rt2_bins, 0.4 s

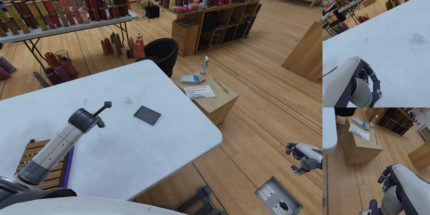R 421 -448 129, 0 0 -100, 100 0 0, 26, tips 16 18 107, 16 76 107, 6 44 75, -10 40 66, -21 39 59. L 444 395 91, 15 -15 -98, -59 -81 4, 0, tips 19 -41 106, 19 -53 107, 7 -45 63, -11 -43 56, -22 -42 51. Base. Head 12 49. Camera 126 17 683, 64 14 -76, 21 -98 0

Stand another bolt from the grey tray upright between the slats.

0 128 128 128 128 128 128 185 128 128 128 128 128 128 128 128 128 128 128 128 128 128 128 77 180 129 118 116 105 255 128 128 128 128 128 128 128 128 128 128 128 128 128 128 128 128 128 128 128 128
